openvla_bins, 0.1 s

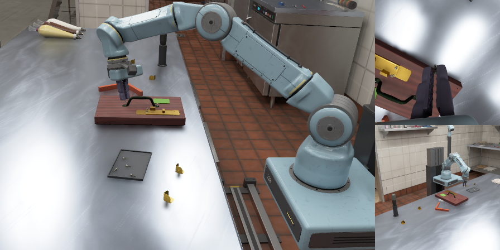R -201 -92 1228, 13 96 26, -68 27 -68, 6. Base. Camera 586, 7 -90 -43

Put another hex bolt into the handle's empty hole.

128 125 133 132 139 138 1 128 128 128
